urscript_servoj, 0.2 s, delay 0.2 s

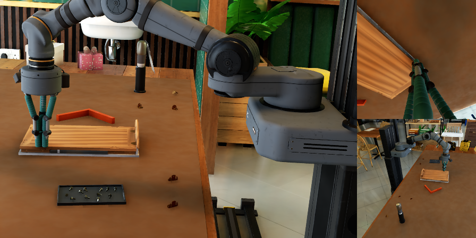R joints -15 33 62 58 -20 71 137, 680 -105 38, 0 0 -100, -11 99 0, 4. Torso joints 695. Base. Camera 340 1294 528, -1 -96 -28, -100 -1 6
servoj([-0.2651, 0.5679, 1.0774, 1.0070, -0.3411, 1.2411, 2.3851])
rq_move(247)
set_torso([0.695])
set_base([0.000, 0.000, 0.0000])

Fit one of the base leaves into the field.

servoj([-0.2608, 0.5683, 1.0773, 1.0065, -0.3416, 1.2405, 2.3798])
rq_move(253)
set_base([0.000, 0.000, 0.0001])
